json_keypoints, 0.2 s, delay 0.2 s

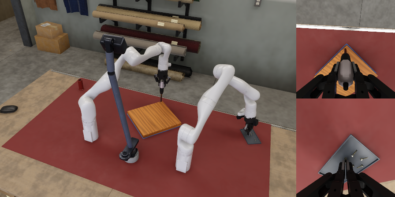R 503 -687 790, -8 -18 -98, 91 -41 0, 2. L 592 6 961, 0 0 -100, 5 -100 0, 29. Camera -997 -499 2074, 74 29 -60, 37 -93 1
{"right": {"points": [513.5, -664.7, 907.7, 493.4, -682.2, 790.2, 513.3, -691.0, 790.1]}, "left": {"points": [592.7, 6.1, 1080.9, 593.7, -18.5, 961.0, 591.3, 30.1, 960.9]}}

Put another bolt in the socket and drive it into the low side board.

{"right": {"points": [514.3, -665.3, 921.9, 495.3, -683.4, 804.4, 513.6, -691.5, 804.4]}, "left": {"points": [592.6, 6.2, 1074.7, 593.3, -11.6, 954.8, 591.7, 23.3, 954.7]}}
